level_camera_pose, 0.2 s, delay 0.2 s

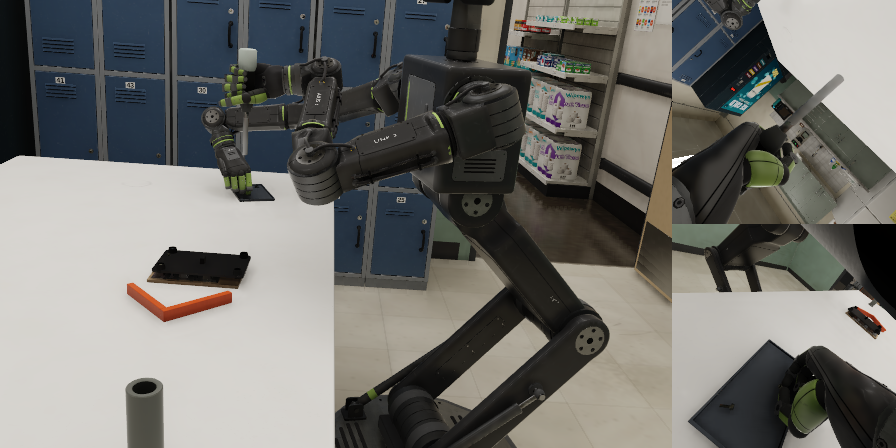R -216 510 1729, 15 98 8, 48 0 -88, 0, tips 18 39 105, 19 55 106, 7 43 69, -10 40 61, -21 39 55. L -225 184 1345, -81 6 -58, 56 -17 -81, 0, tips 35 -63 103, 20 -37 69, 5 -36 69, -9 -31 66, -21 -29 64. Base. Camera 507, 2 31 95, 100 -7 0
R446628682515598508548500412000t500500500i500500500m500500500r500500500l500500500 L444546586419506442556483419000t500500500i500500500m500500500r500500500l500500500 B500500500

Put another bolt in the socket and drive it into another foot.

Rt500501500i500498500m500501497r500501498l500501498 Lt499499499i500493489m500491485r498489484l499488483
